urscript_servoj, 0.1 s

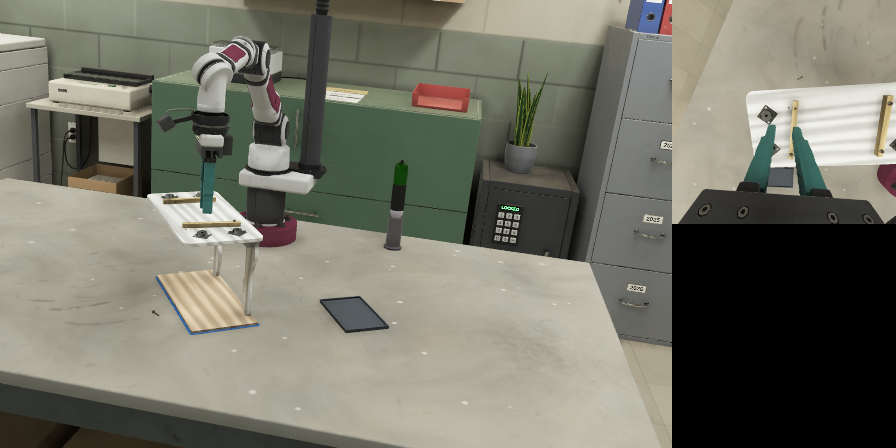R joints -2 44 53 -29 97 -145, 520 23 241, 4 0 -100, -88 -47 -3, 24. Camera 1778 473 669, -94 -15 -32, -19 98 9
servoj([-0.0433, 0.7614, 0.9265, -0.5104, 1.6940, -2.5347])
rq_move(180)

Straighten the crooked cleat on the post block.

servoj([-0.0360, 0.7438, 0.9946, -0.5103, 1.6818, -2.5597])
